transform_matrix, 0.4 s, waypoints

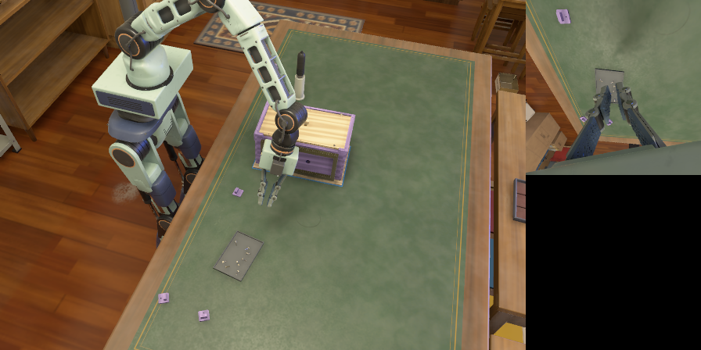R 496 -245 929, -15 -26 -95, 97 15 -20, 13. Base. Camera 738 -1001 2000, -20 60 -77, 95 31 -1
matrix: -0.196 0.968 -0.154 0.496 0.953 0.151 -0.263 -0.245 -0.232 -0.198 -0.952 0.929; gripper: 0.013
base: 0.000 0.000 0.000

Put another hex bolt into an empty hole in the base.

matrix: 0.281 0.954 -0.106 0.483 0.946 -0.294 -0.139 -0.288 -0.164 -0.061 -0.985 0.893
